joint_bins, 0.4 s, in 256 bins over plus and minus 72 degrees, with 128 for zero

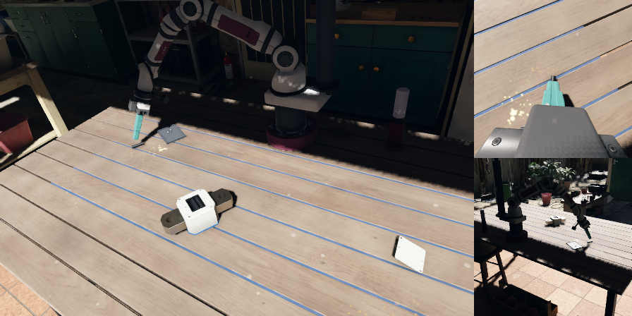R joints 70 53 84 35 31 -84, 258 -497 45, 41 -23 -88, -51 -86 -1, 0. Camera 872 454 650, -63 -51 -59, -54 83 -14

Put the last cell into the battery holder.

127 129 126 123 130 133 3
